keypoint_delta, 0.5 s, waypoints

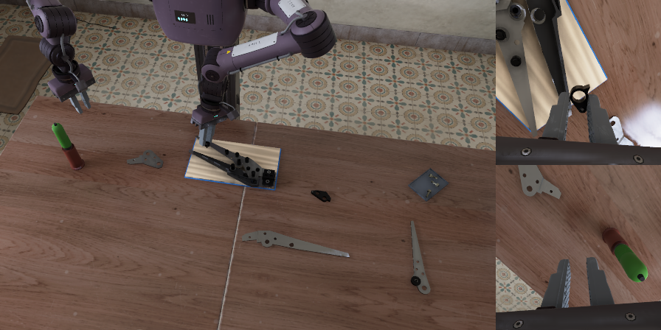R -480 914 861, 0 100 0, -69 0 -72, 18. L -125 1053 847, -18 94 -27, -68 -32 -66, 19. Base. Camera 1170, 1 81 58, 100 -1 0

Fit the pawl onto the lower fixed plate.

R501500499500501501500501501 L566528482560525565520502552 B500500500
